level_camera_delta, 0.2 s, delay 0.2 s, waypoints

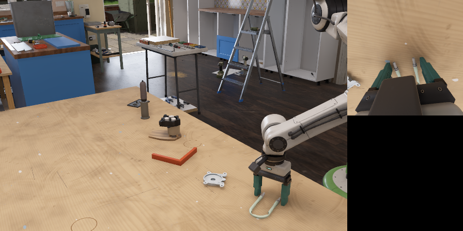R 277 630 919, 1 100 -1, 77 -1 -64, 78. Base. Camera 645, -1 36 93, 100 4 0

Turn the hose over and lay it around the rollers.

R488502486500494500500 B500500500
